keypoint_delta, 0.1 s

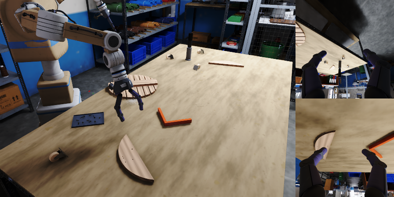R -69 500 724, 29 91 -29, 66 3 75, 94, tips 0 -56 146, 0 55 147. L -251 341 1580, 41 91 11, -24 0 97, 99, tips 0 58 146, 0 -58 147. Base. Camera 606, 0 51 86, 100 0 0

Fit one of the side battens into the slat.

R499520458510497518481495453t500509499i500487499 L500499500500500504502500495t500500500i500499500 B500500500
